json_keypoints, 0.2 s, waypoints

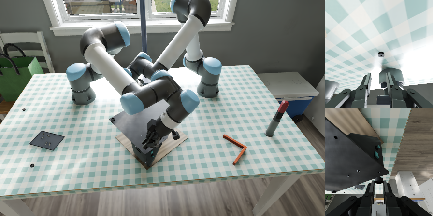R 617 -17 944, 0 -58 -81, 100 1 0, 17. L 149 -27 841, -50 30 -81, -50 -86 -1, 32. Camera 1165 -8 1638, -74 7 -67, 9 100 1
{"right": {"points": [616.9, 53.3, 1041.2, 599.1, -16.8, 943.7, 635.6, -16.6, 943.8]}, "left": {"points": [208.8, -62.6, 938.4, 135.6, -49.3, 840.7, 161.7, -4.3, 841.2]}}

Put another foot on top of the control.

{"right": {"points": [617.0, 53.2, 1034.4, 602.8, -16.7, 936.7, 632.2, -16.5, 936.8]}, "left": {"points": [208.6, -61.9, 929.8, 135.7, -49.2, 831.9, 161.7, -4.2, 832.1]}}
